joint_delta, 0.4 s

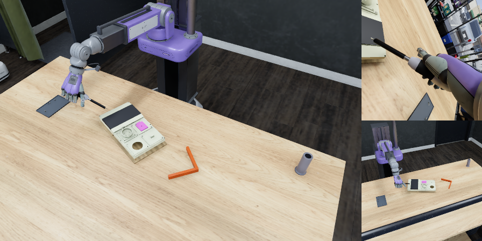R joints 1 97 135 -1 -64 -24, 754 -13 124, -4 -26 -96, 94 31 -13, 0, tips 65 95 79, 21 44 87, 5 36 82, -11 35 78, -27 40 74. Torso joints 520. Base. Camera 1409 915 1021, -62 -34 -71, -49 87 1

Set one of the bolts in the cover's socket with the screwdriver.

R481501499577546337500t499501501i500499496m500499495r500500497l500499498
